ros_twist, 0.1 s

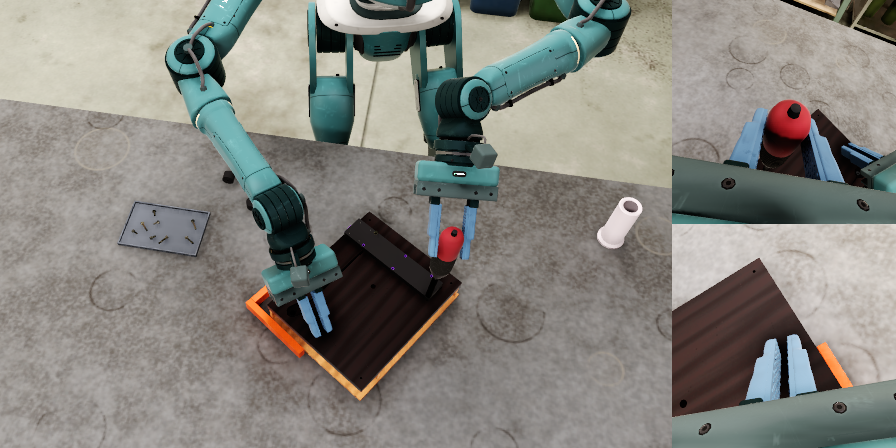R 704 -216 827, 57 24 -79, 38 -93 -1, 9. L 683 -30 1002, 78 -15 -61, -16 -99 4, 34. Base. Camera 1154 -239 1830, -54 6 -84, 10 100 0

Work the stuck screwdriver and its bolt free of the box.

right_twist: {linear: {x: 0.000, y: 0.000, z: 0.000}, angular: {x: 0.00, y: 0.00, z: 0.00}}
right_gripper: {position: 0.011}
left_twist: {linear: {x: 0.000, y: 0.000, z: 0.000}, angular: {x: 0.00, y: 0.00, z: 0.00}}
left_gripper: {position: 0.010}
cmd_vel: {linear: {x: 0.000, y: 0.000}, angular: {z: 0.00}}
